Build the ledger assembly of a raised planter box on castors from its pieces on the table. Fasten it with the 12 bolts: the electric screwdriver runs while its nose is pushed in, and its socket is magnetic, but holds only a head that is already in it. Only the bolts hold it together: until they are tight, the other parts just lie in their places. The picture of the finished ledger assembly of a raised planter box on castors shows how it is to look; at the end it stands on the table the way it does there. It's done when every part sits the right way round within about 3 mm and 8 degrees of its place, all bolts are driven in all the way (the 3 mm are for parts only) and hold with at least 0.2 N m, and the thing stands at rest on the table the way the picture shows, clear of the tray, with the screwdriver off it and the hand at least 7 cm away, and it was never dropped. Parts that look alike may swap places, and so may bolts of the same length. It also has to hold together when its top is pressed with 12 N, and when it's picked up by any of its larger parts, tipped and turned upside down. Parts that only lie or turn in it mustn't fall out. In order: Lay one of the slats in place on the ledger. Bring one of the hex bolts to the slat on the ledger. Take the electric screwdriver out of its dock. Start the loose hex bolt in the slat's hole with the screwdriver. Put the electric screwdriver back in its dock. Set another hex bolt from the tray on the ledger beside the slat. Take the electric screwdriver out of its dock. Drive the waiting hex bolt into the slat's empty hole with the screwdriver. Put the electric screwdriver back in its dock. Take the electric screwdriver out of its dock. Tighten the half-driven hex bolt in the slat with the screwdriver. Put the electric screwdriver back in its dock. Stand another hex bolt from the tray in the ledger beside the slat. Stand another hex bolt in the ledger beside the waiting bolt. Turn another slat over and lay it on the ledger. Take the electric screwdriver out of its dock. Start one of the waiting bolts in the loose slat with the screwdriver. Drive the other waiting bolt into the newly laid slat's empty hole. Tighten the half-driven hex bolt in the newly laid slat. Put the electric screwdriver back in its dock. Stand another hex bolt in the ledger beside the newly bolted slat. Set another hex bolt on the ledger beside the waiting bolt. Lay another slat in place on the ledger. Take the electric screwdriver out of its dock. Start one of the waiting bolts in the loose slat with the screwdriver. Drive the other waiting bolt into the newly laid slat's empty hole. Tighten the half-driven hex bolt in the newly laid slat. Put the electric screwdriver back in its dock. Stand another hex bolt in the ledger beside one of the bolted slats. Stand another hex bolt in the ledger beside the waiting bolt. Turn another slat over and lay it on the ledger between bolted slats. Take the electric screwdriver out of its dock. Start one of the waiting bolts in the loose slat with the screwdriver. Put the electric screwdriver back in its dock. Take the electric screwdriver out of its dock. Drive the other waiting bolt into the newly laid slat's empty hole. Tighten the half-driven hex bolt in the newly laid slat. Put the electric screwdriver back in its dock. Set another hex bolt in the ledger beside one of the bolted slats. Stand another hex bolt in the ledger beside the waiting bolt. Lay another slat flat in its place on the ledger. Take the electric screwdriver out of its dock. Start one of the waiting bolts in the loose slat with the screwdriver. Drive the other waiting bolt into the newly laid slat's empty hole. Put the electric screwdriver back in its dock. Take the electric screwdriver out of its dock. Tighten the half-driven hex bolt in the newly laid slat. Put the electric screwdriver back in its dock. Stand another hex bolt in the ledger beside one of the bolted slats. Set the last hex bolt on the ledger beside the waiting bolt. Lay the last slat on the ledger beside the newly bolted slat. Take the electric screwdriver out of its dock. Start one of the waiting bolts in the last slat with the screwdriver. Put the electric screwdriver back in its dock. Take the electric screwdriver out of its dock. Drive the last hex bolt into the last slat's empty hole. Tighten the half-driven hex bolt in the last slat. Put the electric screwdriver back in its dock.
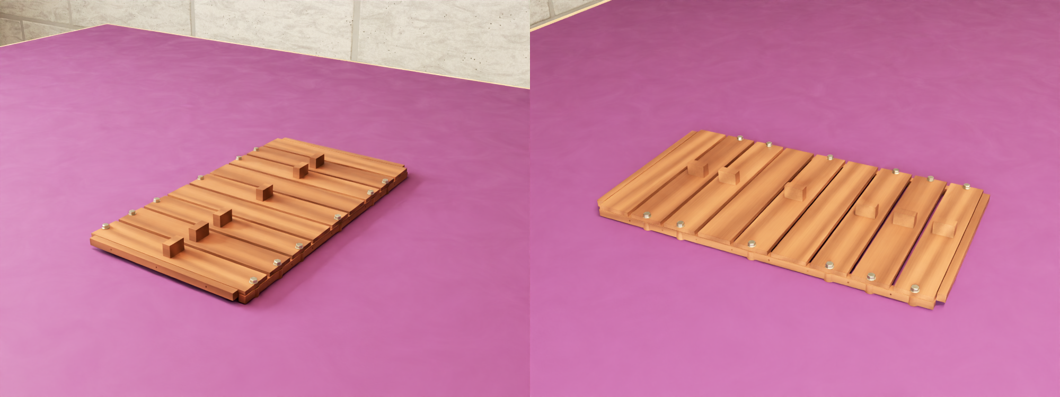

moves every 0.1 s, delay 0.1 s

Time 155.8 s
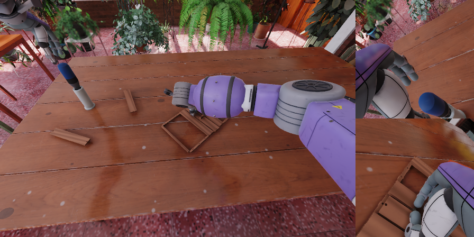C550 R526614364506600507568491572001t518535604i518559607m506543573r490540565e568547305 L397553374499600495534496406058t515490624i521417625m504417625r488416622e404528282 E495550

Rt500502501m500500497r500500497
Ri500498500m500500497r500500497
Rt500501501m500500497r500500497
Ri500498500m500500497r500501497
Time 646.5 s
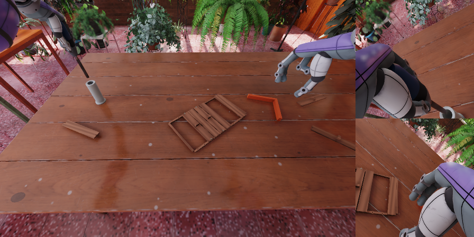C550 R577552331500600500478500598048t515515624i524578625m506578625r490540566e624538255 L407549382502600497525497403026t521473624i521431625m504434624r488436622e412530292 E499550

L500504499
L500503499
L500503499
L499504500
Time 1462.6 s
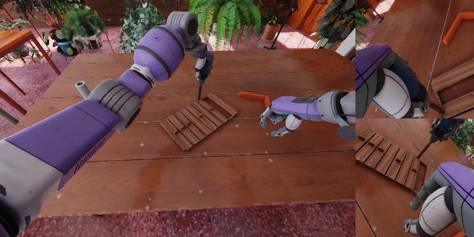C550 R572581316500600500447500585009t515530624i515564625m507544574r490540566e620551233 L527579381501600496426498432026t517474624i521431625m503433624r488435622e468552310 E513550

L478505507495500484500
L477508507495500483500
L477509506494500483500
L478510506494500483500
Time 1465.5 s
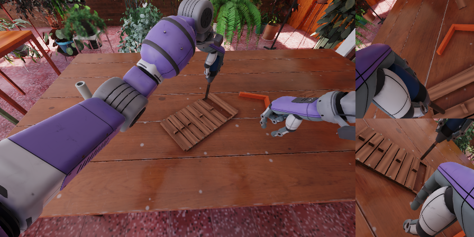C550 R572581316500600500447500585009t515530624i515564625m507544574r490540566e620551233 L536571372498600496426496432027t517473624i521431625m504433624r488435622e472552310 E513550

L527500465
L525500467
L524500469e506503497
L519500476e502498501
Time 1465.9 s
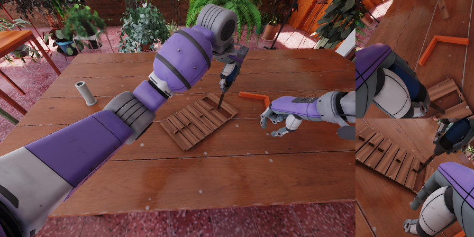C550 R572581316500600500447500585009t515530624i515564625m507544574r490540566e620551233 L546572359499600497426497433027t517473624i521431625m504433624r488435622e476558306 E513550

L514499482e501497501
L509498489
hold
hold
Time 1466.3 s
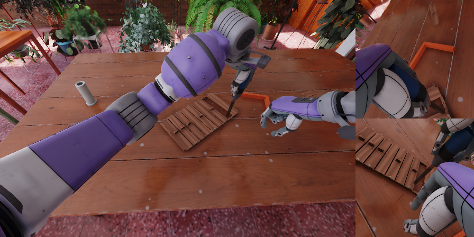C550 R572581316500600501447500585009t515530624i515564625m507544574r490540566e620551233 L554572350499600497426497433027t517473624i521431625m504433624r488435622e477557306 E513550

hold
hold
hold
L500501499
L499505497
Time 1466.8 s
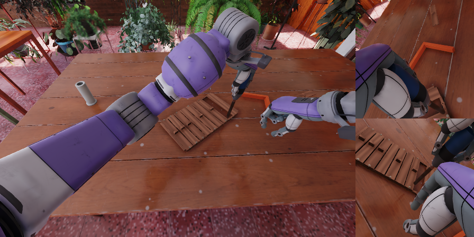C550 R572581316500600501447500585009t515530624i515564625m507544574r490540566e620551233 L554572349499600496426497433027t517473624i521431625m504433624r488435622e477557306 E513550

L498508496
L498508497
L498507498
hold
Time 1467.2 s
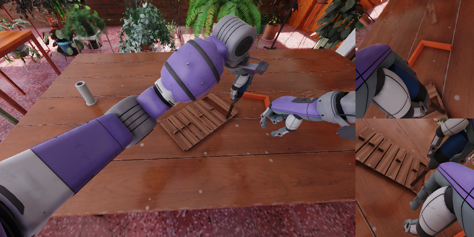C550 R572581316500600500447500585009t515530624i515564625m507544574r490540566e620551233 L554575348499600496426497433027t517473624i521431625m504433624r488435622e476560305 E513550

hold
hold
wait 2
L500500500
L501502501
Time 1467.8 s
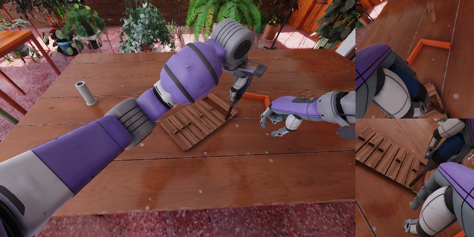C550 R572581316500600500447500585009t515530624i515564625m507544574r490540566e620551233 L553576348499600496426497433027t517473624i521431625m504433624r488435622e475560305 E513550

L501505501
L500506500
L499506500
L499509500
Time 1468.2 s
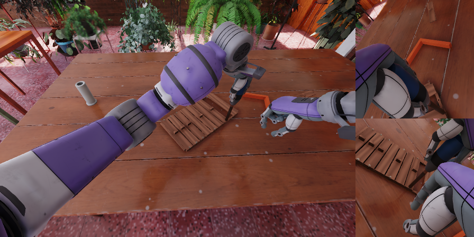C550 R572581316500600501447500585009t515530624i515564625m507544574r490540566e620551233 L554578348500600497426497433026t517473624i521431625m504433624r488435622e475561304 E513550

L500510500
L500510500
L500509500
L499510500
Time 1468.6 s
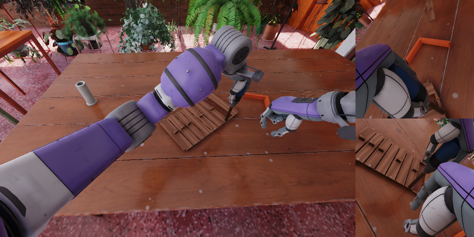C550 R572581316500600501447500585009t515530624i515564625m507544574r490540566e620551233 L554579348500600497426498433026t517474624i521431625m504433624r488435622e475562304 E513550

L499512500
L499513500
Lt502466486m501507498
L499513500
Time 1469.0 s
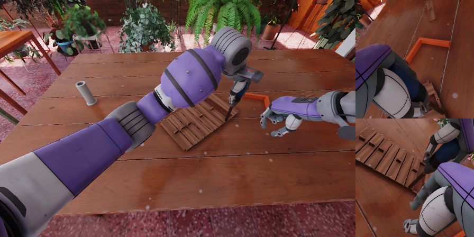C550 R572581316500600501447499585009t515530624i515564625m507544574r490540566e620551233 L554580348500600497426498433026t517474624i521431625m504433624r488435622e475562304 E513550

L499514500
hold
hold
L499514500
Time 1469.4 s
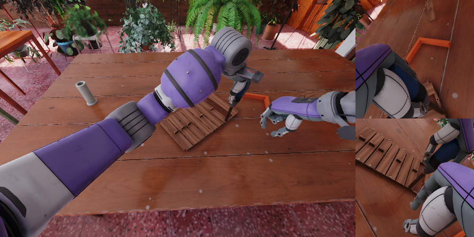C550 R572581316500600501447500585009t515530624i515564625m507544574r490540566e620551233 L554580348500600497426498433026t516474624i521432625m504433624r488435622e475562304 E513550

hold
L499514500
hold
hold
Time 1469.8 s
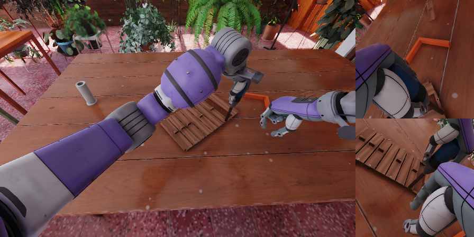C550 R572581316500600501447500585009t515530624i515564625m507544574r490540566e620551233 L554580348500600497426498433026t516474624i521432625m504433624r488435622e475562304 E513550

L499514500
hold
L499514500
hold
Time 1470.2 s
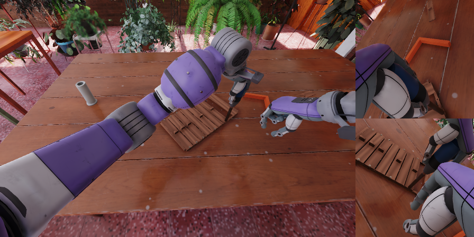C550 R572581316500600501447499585009t515530624i515564625m507544574r490540566e620551233 L554580348500600497426498433026t516474624i521432625m504433624r488435622e475562304 E513550

hold
L499515500
Lt497466486
L499514499t496466486
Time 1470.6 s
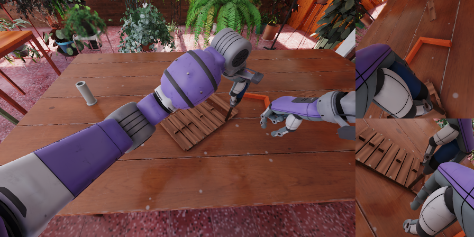C550 R572581316500600501447500585009t515530624i515564625m507544574r490540566e621551233 L554580349500600498426498432026t521474624i520431625m504435624r488435622e475562304 E513550

L499514500t499466486
hold
hold
hold
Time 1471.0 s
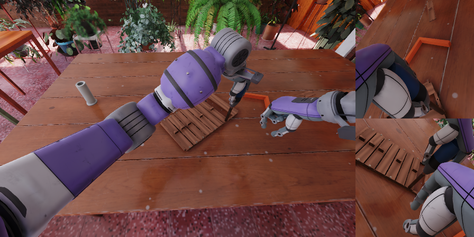C550 R572581316500600501447499585009t515530624i515564625m507544574r490540566e620551233 L554580348500600497426498433026t519474624i520431625m504434624r488435622e475562304 E513550

hold
hold
L499515500
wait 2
Le514520482
L499510500
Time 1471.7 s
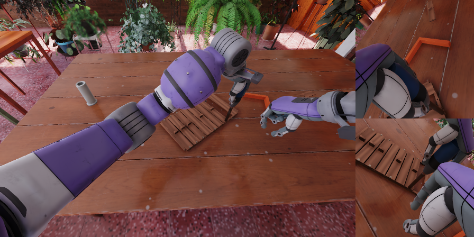C550 R572581316500600501447499585009t515530624i515564625m507544574r490540566e621551233 L554580348500600497426498433026t518474624i520432625m504434624r488435622e475562304 E513550

L500501500e500500500
L496497502498500497500e485495509
L488499504496500492500e475502506
L482503505495500487500e467510502
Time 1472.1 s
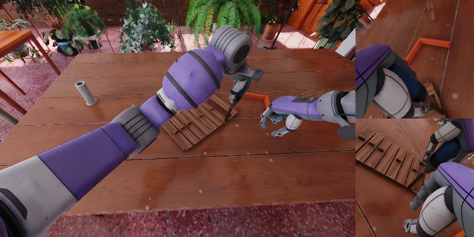C550 R572581316500600501447500585009t515530624i515564625m507544574r490540566e620551233 L554579348500600496426498433026t518474624i521431625m504433624r488435622e476564302 E513550

L479504507495500483500e461513500
L478505507494500482500e460514497
L477507507493500482500
L479508507494500483500e472516489
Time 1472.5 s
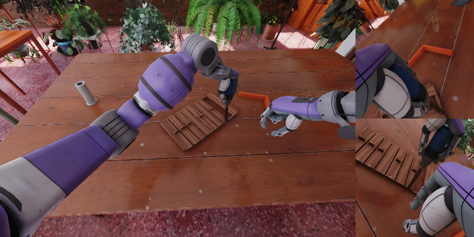C550 R572581316500600501447499585009t515530624i515564625m507544574r490540566e620551233 L547579350520597490426508433027t518474624i521431625m504433624r488435622e462569302 E513550

L482509506495500485500t502466486
L488506504496500489500
L494500502
L502493500500500502500t503466486
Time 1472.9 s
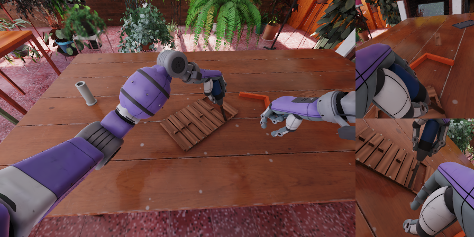C550 R572581316500600501447500585009t515530624i515564625m507544574r490540566e620551233 L540582353544588482430521432027t517474624i521431625m504433624r488435622e453575298 E513550

L509487497503500509500
L516482496505500513500e513477518
L520479497505500516500e515465525
L522481497506500518500e520461524
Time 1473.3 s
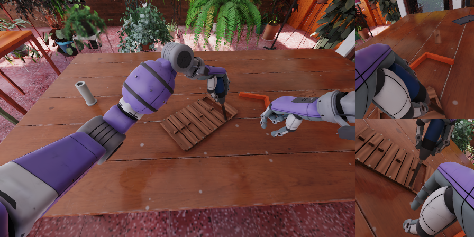C550 R572581316500600500447500585009t515530624i515564625m507544574r490540566e620551233 L542578352535593485428516432027t517474624i521431625m504433624r488435622e455570302 E513550

L521488495506500518500
L520493493506500517500t504466486
L519496493505500515500m500508497
L514497495504500511500
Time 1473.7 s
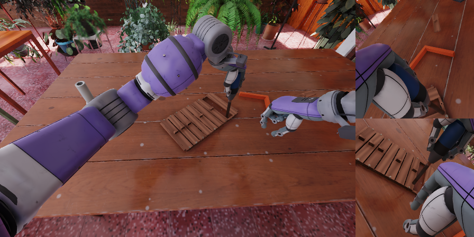C550 R572581316500600500447500585009t515530624i515564625m507544574r490540566e620551233 L550573350509599493426502433027t517474624i521431625m504433624r488435622e466556309 E513550

hold
hold
hold
hold
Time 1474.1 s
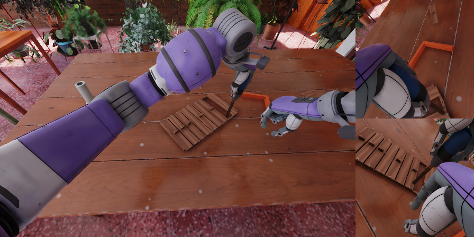C550 R572581316500600500447500585009t515530624i515564625m507544574r490540566e620551233 L554573349499600496426497433026t518474624i521431625m503433624r488435622e471552310 E513550

L501499499
hold
L500491500
L498481500
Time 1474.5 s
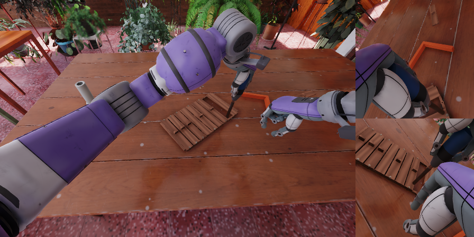C550 R572581316500600501447500585009t515530624i515564625m507544574r490540566e620551233 L554572349500600496426497433026t518474624i521431625m503433624r488435622e471552309 E513550

L487474502500498500500
L472474505500495500500
L461475509500493500500
L457477509500493500500e470493506
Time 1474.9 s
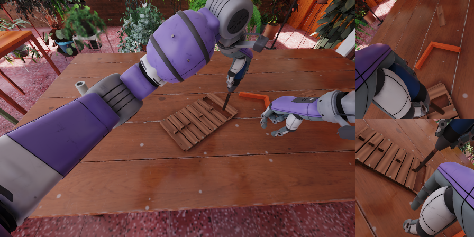C550 R572581316500600501447500585009t515530624i515564625m507544574r490540566e620551233 L546562351500600496429497429026t518474624i521431625m503433624r488435622e468549311 E513550

L457478508500494500500
L457478509499493500500
L456482509499493500500
L456488509500493500500
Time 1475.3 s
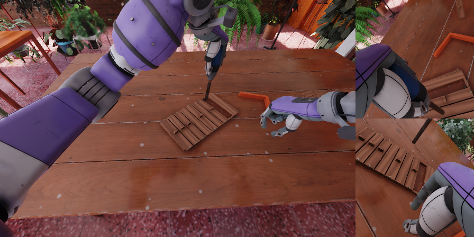C550 R572581316500600501447499585009t515530624i515564625m507544574r490540566e620551233 L527553354501600496437498423026t518474624i521431625m503433624r488435622e456547313 E513550

L453493510500492501500
L453496510499492501500
L453498510499492500500
L452498510500492500500
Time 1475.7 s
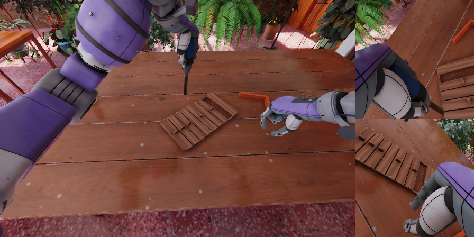C550 R572581316500600501447499585009t515530624i515564625m507544574r490540566e620551233 L507551358501600496446497416026t518474624i521431625m503433624r488435622e443547312 E513550

L452499509500492500500e466499491
L451499509500492500500
L451499510500492501500m501508497
L451499510500492501500
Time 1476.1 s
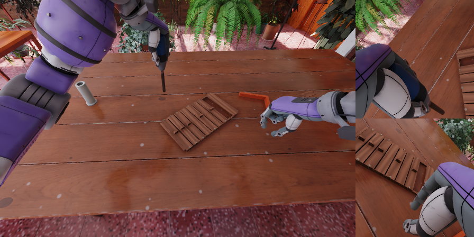C550 R572581316500600501447499585009t515530624i515564625m507544574r490540566e620551233 L487551362502600496456498410026t518473624i521431625m503433624r488435622e428547308 E513550

L451499510499492500500
L452500510499493500500
L453500510500493500500
L452500509500492500500
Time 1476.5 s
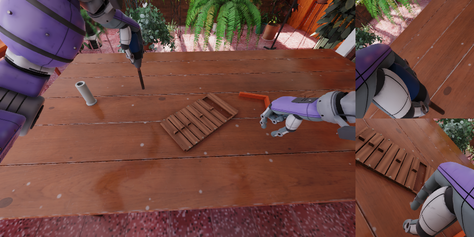C550 R572581316500600501447499585009t515530624i515564625m507544574r490540566e620551233 L466551367502600496467497406026t518473624i521431625m504433624r488435622e417547303 E513550

L452498509500492501500
L450498511500492501500
L451499511500492500500
L452499510501492500500
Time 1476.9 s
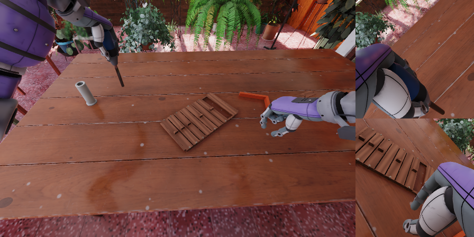C550 R572581316500600501447500585009t515530624i515564625m507544574r490540566e620551233 L444551371503600496478496402026t518473624i521431625m504433624r488435622e408545297 E513550

L452498510501492500500
L451496510500492501500
L453495509500492501500
L455494508500492500500
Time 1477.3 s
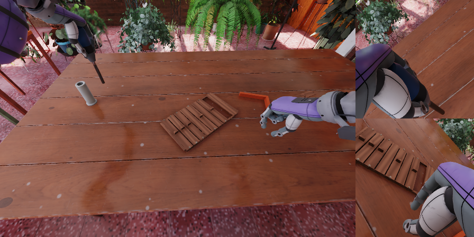C550 R572581316500600501447500585009t515530624i515564625m507544574r490540566e620551233 L423550375503600496490497401026t518473624i521431625m504433624r488435622e402542294 E513550

L454493509500492500500t502466486
L455493509501493500500
L463495507501494501500
L472496505500495501500
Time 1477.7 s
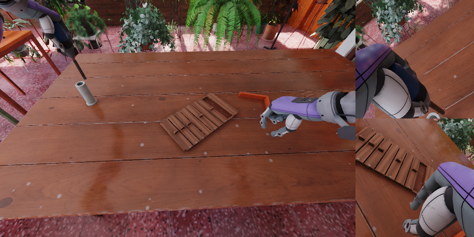C550 R572581316500600501447500585009t515530624i515564625m507544574r490540566e620551233 L406548379504600497500497400026t518473624i521431625m504433624r488435622e400538293 E513550

L484497503
L494498501
hold
hold
hold
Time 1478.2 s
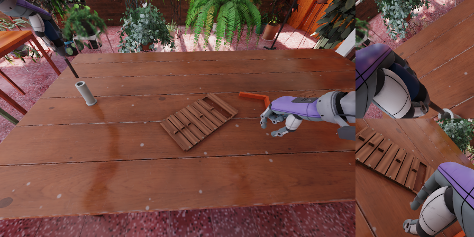C550 R572581316500600500447500585009t515530624i515564625m507544574r490540566e620551233 L398548380504600497504496400026t518473624i521431625m504433624r488435622e401535294 E513550

hold
L500500499
L499503499
L499504499
L499504498
L500504498
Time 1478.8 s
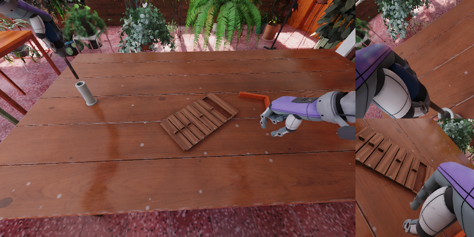C550 R572581316500600501447500585009t515530624i515564625m507544574r490540566e620551233 L398549380503600497504497400026t518473624i521431625m504433624r488435622e400536293 E513550

L500504498
L500504498
L500504499
L500505499
